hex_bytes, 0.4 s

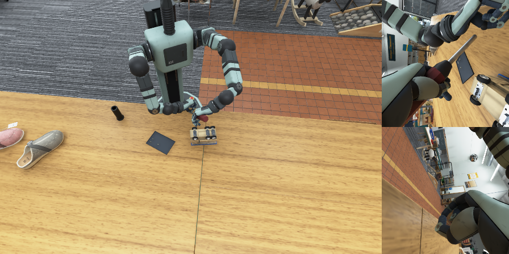R 14 910 637, 59 81 -4, 56 -37 74, 0, tips 15 33 90, 16 44 91, 6 36 58, -9 34 52. L 30 812 480, -18 89 -42, 98 13 -15, 0, tips 15 -53 99, 18 -65 106, 4 -34 102, -10 -49 102. Base. Camera 983, -1 87 49, 100 1 0

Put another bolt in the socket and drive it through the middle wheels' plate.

7F38017FC800800800FFF7F17FF7F88008008008008008008008008008078027FE80180E7F6FFF800800800800800800800800800800800800800800800
